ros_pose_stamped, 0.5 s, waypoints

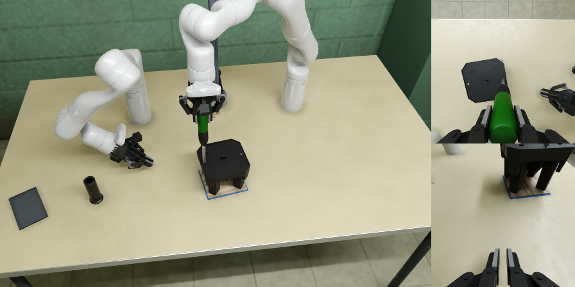R 360 -294 58, 0 72 -69, 100 0 0, 10. L 447 -89 339, -1 -1 -100, 0 -100 1, 31. Camera 1292 -143 1121, -68 7 -73, 12 99 -1
right_pose: {position: {x: 0.3597, y: -0.2943, z: 0.0581}, orientation: {x: -0.651, y: -0.650, z: -0.278, w: 0.276}}
right_gripper: {position: 0.0100}
left_pose: {position: {x: 0.4473, y: -0.0889, z: 0.3389}, orientation: {x: 1.000, y: -0.001, z: -0.007, w: 0.004}}
left_gripper: {position: 0.0312}

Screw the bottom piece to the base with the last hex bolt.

right_pose: {position: {x: 0.3597, y: -0.2943, z: 0.0581}, orientation: {x: -0.651, y: -0.650, z: -0.279, w: 0.276}}
left_pose: {position: {x: 0.4482, y: -0.0890, z: 0.3333}, orientation: {x: 1.000, y: -0.001, z: -0.006, w: 0.003}}
left_gripper: {position: 0.0000}
